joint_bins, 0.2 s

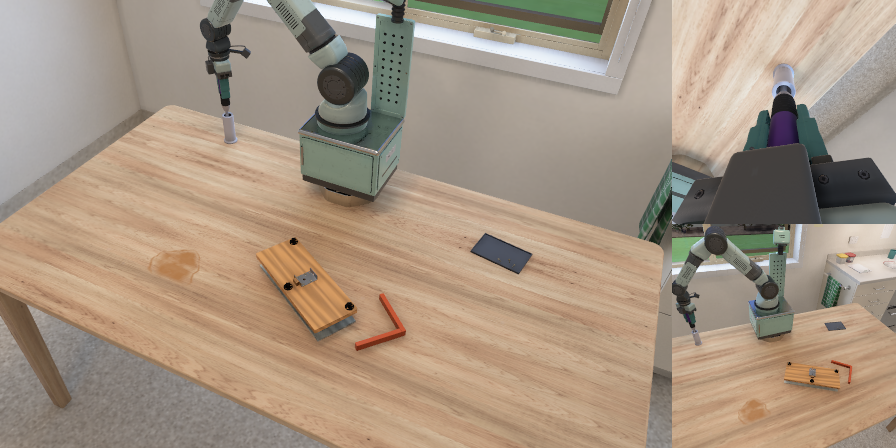R joints 90 37 -10 106 10 38 -64, -59 -499 193, 0 1 -100, -66 -75 0, 30. Camera 1369 608 1160, -68 -32 -66, -44 90 1

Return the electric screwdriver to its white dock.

129 133 129 129 129 122 127 0
